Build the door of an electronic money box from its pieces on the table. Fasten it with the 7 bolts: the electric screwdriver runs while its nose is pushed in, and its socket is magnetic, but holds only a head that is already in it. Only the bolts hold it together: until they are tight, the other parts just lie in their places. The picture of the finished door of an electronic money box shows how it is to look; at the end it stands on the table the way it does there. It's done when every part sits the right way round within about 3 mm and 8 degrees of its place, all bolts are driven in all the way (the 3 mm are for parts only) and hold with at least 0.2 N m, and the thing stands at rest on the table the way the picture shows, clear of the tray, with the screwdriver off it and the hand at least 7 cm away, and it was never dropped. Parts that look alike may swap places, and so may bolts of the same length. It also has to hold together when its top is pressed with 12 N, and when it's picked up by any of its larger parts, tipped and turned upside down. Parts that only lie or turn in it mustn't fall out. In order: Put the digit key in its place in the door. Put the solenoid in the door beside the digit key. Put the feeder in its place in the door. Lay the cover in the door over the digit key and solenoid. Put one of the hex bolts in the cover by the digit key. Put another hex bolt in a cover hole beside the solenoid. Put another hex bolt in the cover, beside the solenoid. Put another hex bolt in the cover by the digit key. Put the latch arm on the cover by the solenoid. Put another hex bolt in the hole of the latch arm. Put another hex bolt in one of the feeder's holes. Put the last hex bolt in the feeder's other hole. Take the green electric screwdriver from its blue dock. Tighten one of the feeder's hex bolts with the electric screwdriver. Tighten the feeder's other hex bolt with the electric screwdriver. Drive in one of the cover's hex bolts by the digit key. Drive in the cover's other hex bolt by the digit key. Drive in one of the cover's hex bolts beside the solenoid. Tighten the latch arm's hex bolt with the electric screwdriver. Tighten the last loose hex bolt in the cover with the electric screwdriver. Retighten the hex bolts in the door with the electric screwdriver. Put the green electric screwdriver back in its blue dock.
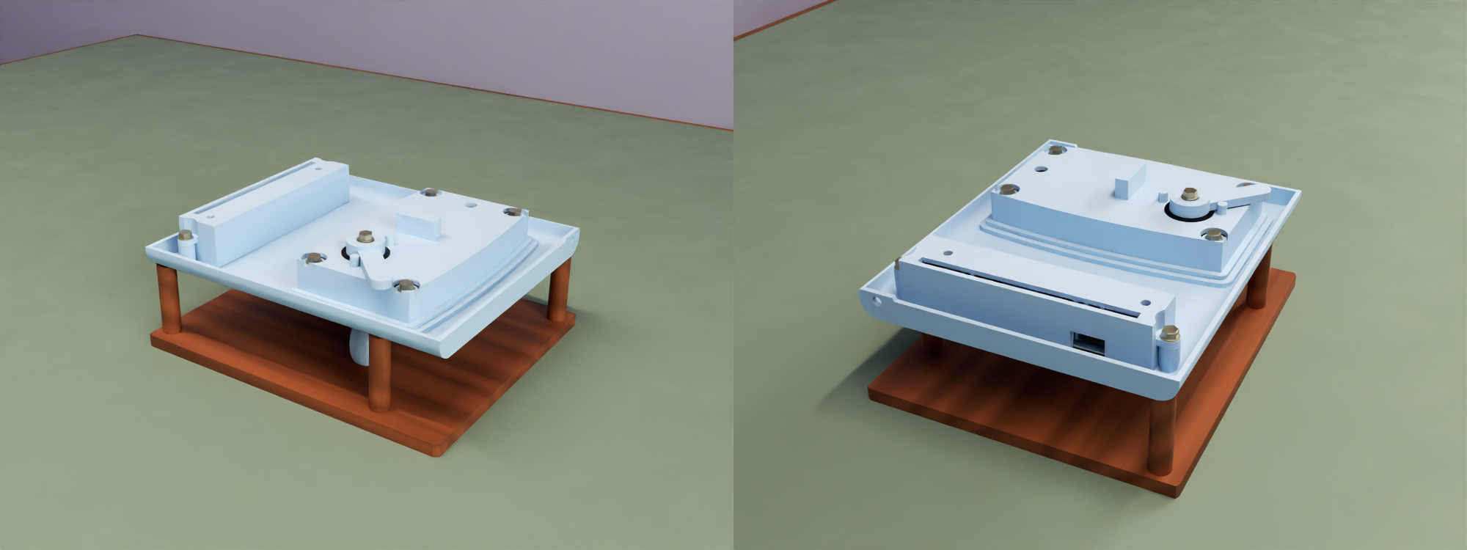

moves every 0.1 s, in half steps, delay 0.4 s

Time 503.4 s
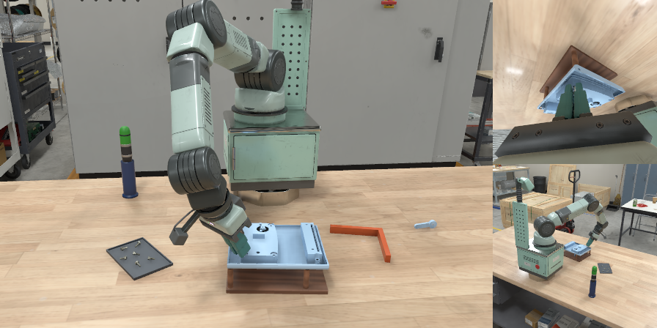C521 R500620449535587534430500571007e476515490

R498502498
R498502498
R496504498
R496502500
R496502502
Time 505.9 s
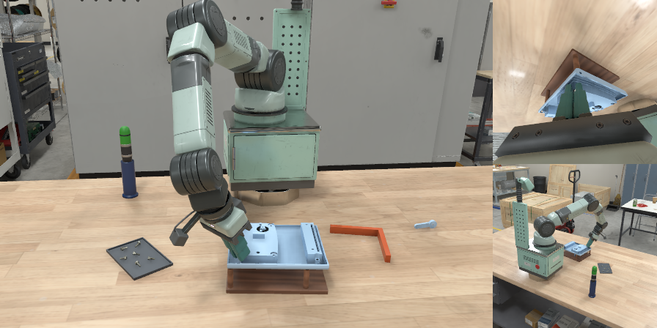C521 R500622448533589531431501572006e476515490

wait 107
R500500500500500500507
hold
hold
hold
hold
R500496500
R500492500
R498490502500502500500
R491488505500506502504
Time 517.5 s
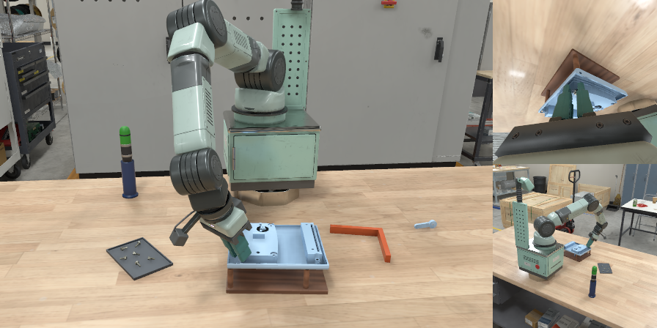C521 R500622448533589531431501572013e476515490

R483488508498514504500
R477492508496520504503
R467500508495526506500
R459506510495532508500
R452512515495538510500
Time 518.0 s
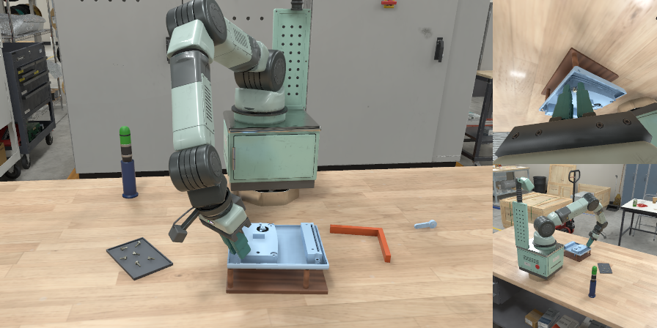C521 R499620448534589530432501573013e476513491

R450516517495540511503
R448516514495538511500
R446516514495538511505
R448516514497538512500
R450518515499540512500
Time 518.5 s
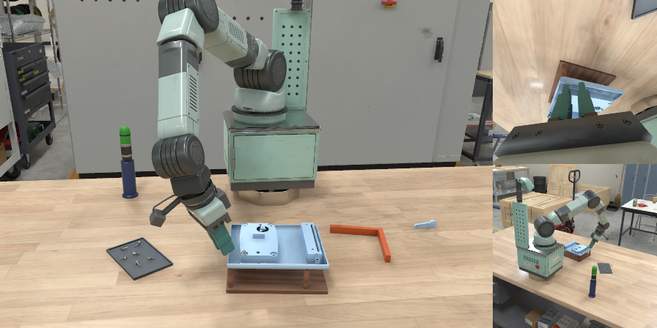C521 R490621451534592518452500588016e471507496

R450518515499540512500
R450518517499538512503
R450516519501538510500
R448516518501538510500
R446514518501540512500
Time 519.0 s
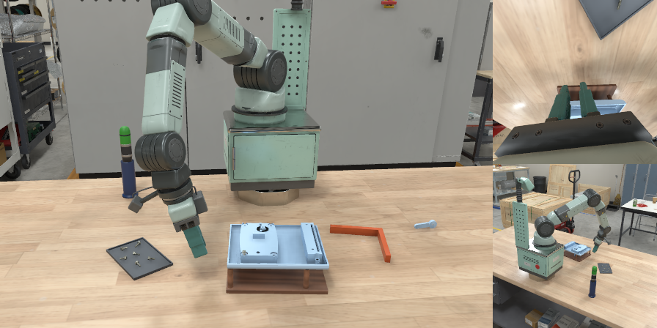C521 R477625455528596504486500599021e467503501

R445512520503540512503
R447512520505540513500
R449516521505538511500
R449518521505538511500
R449516521505538511503
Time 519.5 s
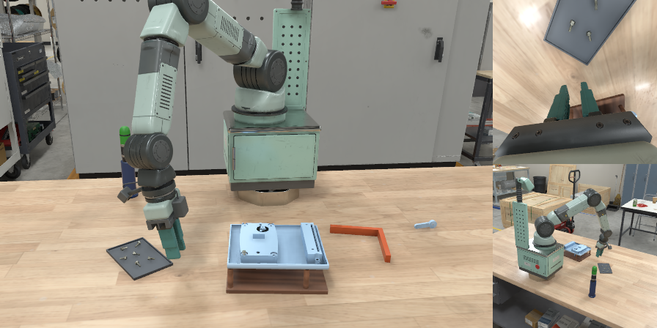C521 R463629460519598496520500598024e465502503

R452512519507538511500
R452512519507538509500
R458512516507532507500
R464510516505526507500e512514485
R475508511504520504500
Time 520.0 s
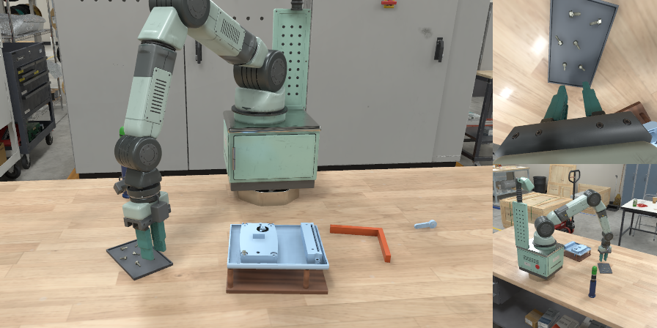C521 R450633465508600495552500585030e466503502

R481504508502514504504
R489504505502508502500
hold
hold
R500500500500498500497
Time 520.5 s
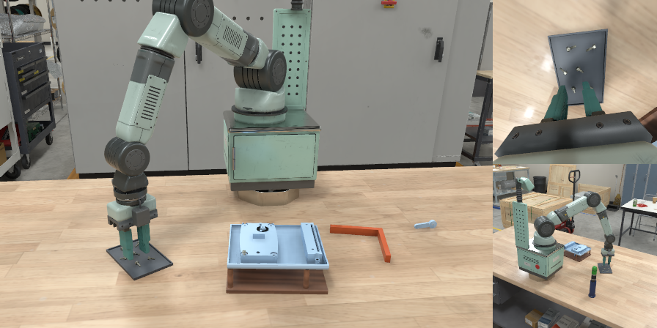C521 R440636469501600499573500568030e468506498

hold
R500500500500500500500
hold
hold
hold
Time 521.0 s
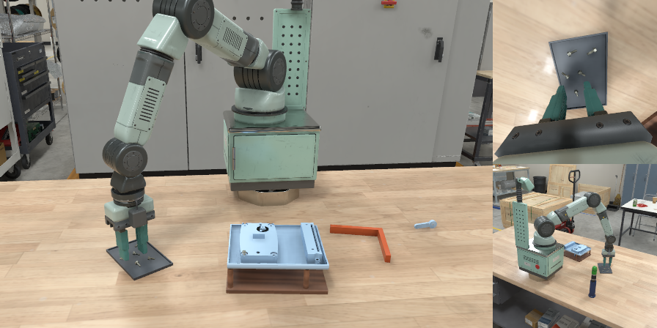C521 R438636470500600500576500566034e468507498

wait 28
R500500500500500500497
R500502500500498500500
R500504500500496500493
R498508500500496500493
R498510502500494500493
R498510502500494500494
R498510500500494500500
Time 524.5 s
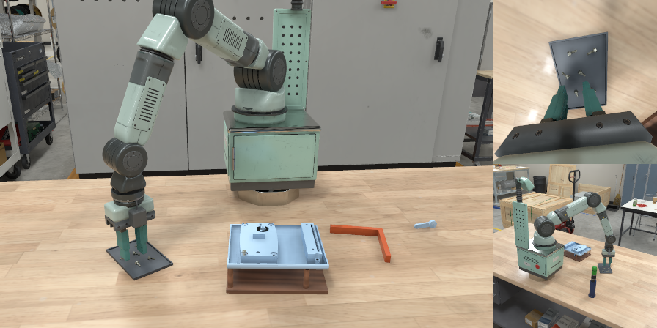C521 R438637470500600500575500566024e468507498

R500510500
R500510500
R500508500
R500508498
R500506500
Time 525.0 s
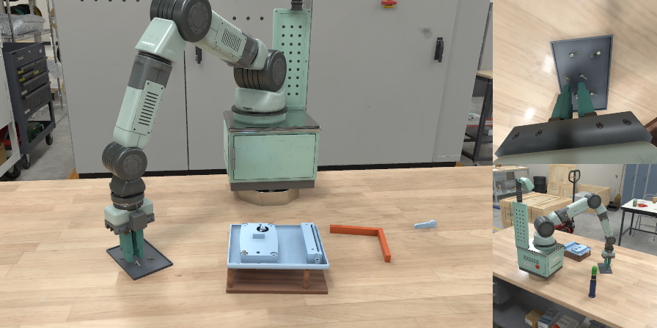C521 R438639470500600500572500570015e467509498

R502504500
R502504500
R502504498
R500504496
R500500500
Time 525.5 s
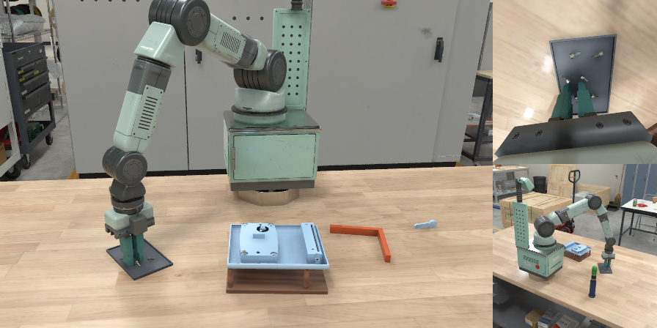C521 R438641470500600500572500570015e466511497

hold
hold
hold
hold
hold
R500500500500500500494
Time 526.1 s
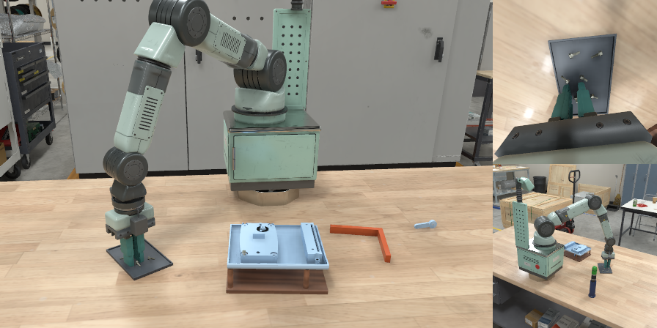C521 R438641470500600500572500570015e466511497

hold
hold
R500500500500500500497
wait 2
R500500500500500500497
hold
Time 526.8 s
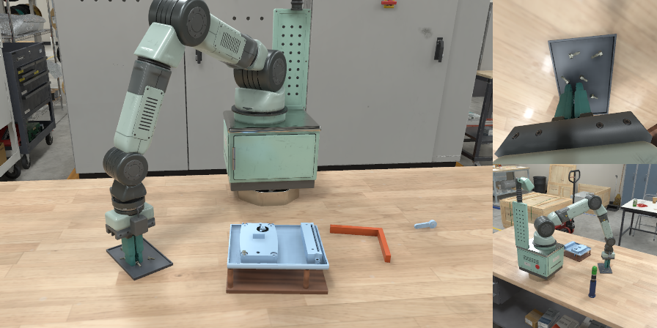C521 R438641470500600500572500570008e466511497

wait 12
R500496498
R500490498
R502480500502498502500
R508470505506496505500
R517456508509494509500
R529444509513494511500
R543436509516492518500
R553434508520490522500
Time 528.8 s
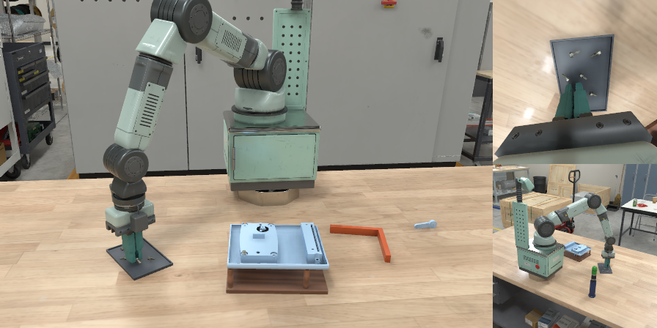C521 R439639470499600501571500571007e467509497

R563436509521486524500
R567442513523486527500
R567452515523486529500
R565460513523486529500
R565466511523486529500
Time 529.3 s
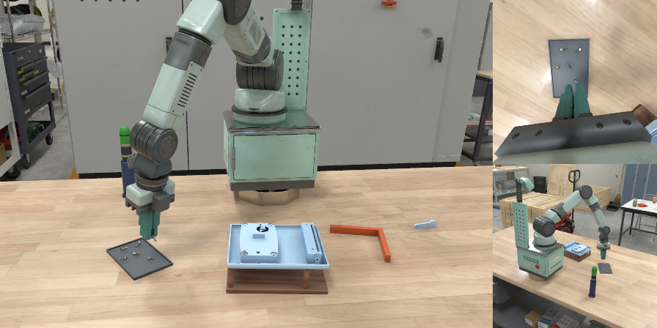C521 R449623472484598513565500576007e489499494

R567472511521486530500e638528509
R567478511521486532500
R564484507519486530500
R566488501519486530500
R568492501517488532500
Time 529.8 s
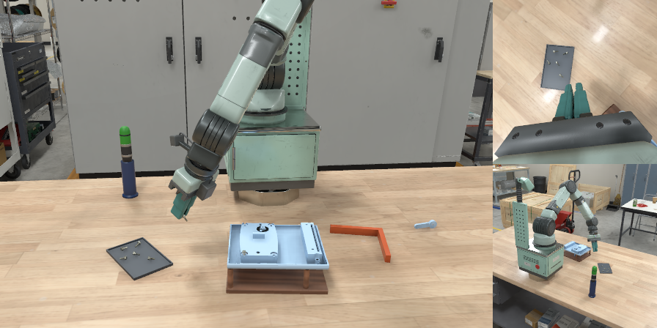C521 R466612475459587528555500583007e524496493

R570498504517488532500
R568502505517486532500
R566504505517486532500e590572538
R566506505512486534500
R566506505513486532500
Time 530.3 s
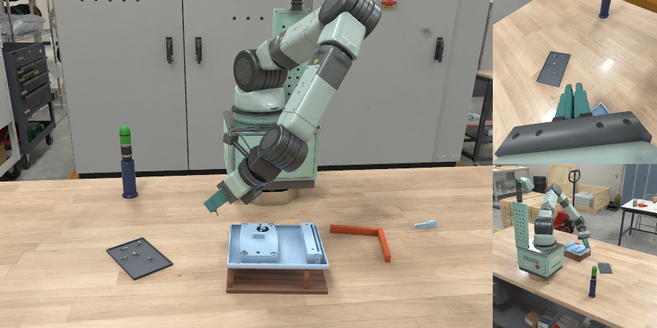C521 R483609477434567534545500589007e555507498

R564506503513486532500
R558506500511488529500
R548508501507490525500
R536506502504494517500
R526504501503496512500
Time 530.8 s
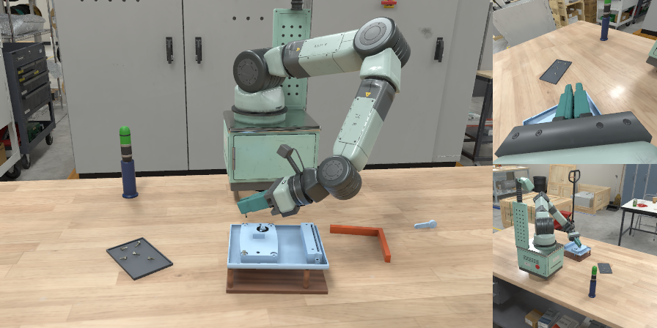C521 R501610478414541531534499594007e577525507

R514500498503498506500
hold
R500500498500500500500
hold
hold
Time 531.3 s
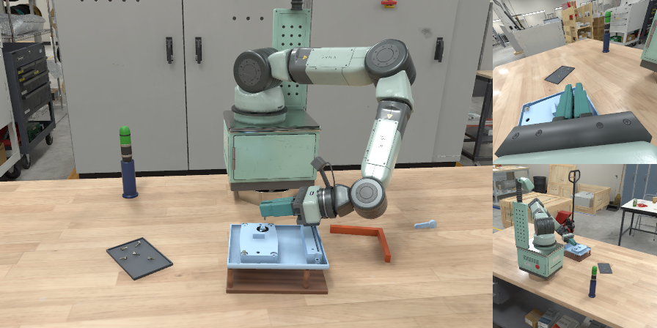C521 R511611478406523527527500596007e585537514

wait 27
R498500502
R490502503
R477506506
R460510512
R452510515
R454512515
R465512510
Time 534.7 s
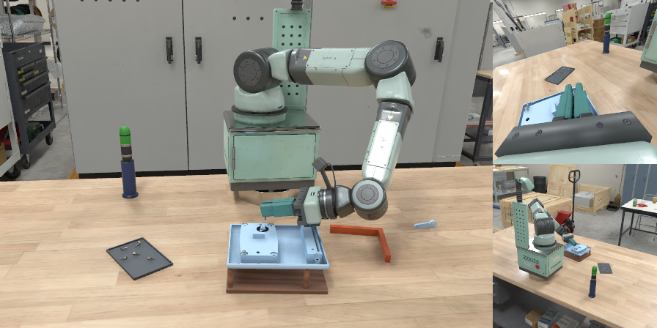C521 R510611478406523526527499596007e585538514

R479510506
R490506501e502512500
hold
hold
hold
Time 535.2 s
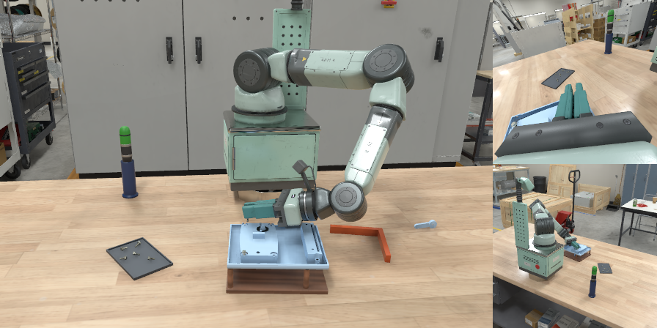C521 R500614481406523527527499596007e584540512

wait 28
R502500498
R504498498
R504500498
R504504500
R502510500
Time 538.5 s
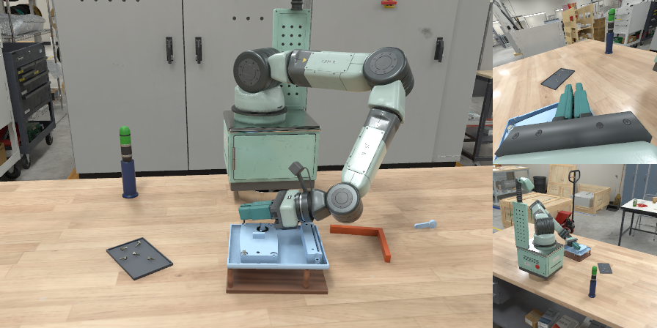C521 R499615481406523527527499596007e584541512

R500510500
R500510500
R500510500
R500512500
R500500500
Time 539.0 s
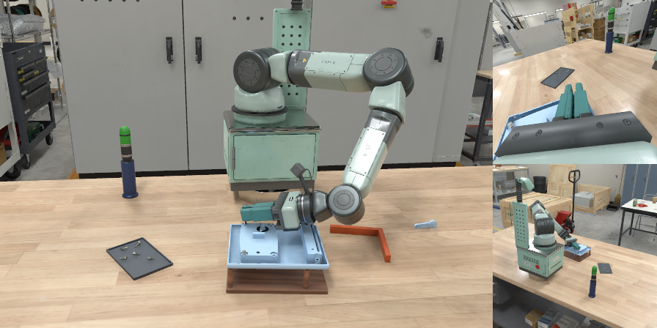C521 R500616481406523526527499596007e584542512

hold
hold
hold
hold
hold
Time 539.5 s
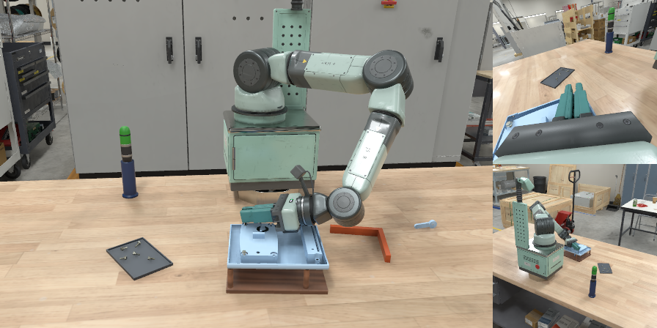C521 R500616481406522527527499596007e584543511

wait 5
R500502500
hold
R500504500
hold
hold
hold
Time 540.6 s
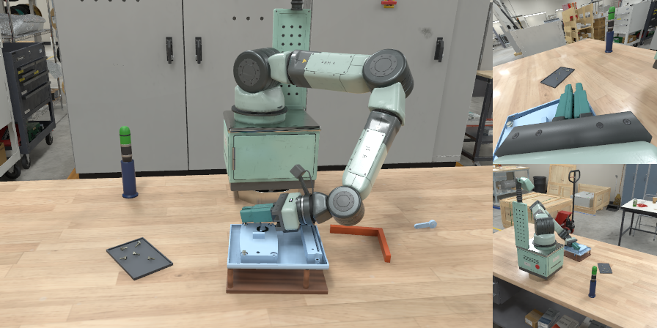C521 R500617481406523527527499596007e584542511

hold
hold
Re489486487
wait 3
R500504500
hold
hold
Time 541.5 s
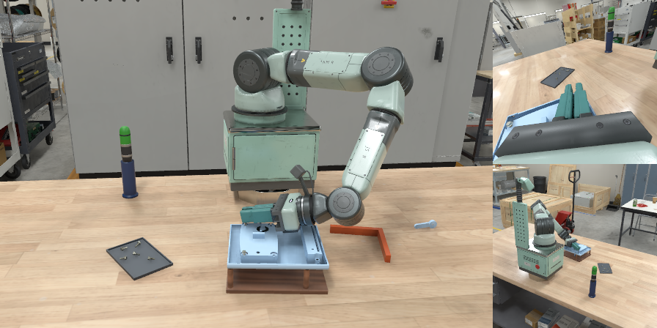C521 R500617481406522527527499596007e582541510

hold
R500502502
hold
R502502500
hold
R502504498
R500504498
R498502498
R496502498
hold
R496502500
R498502502
R500502504
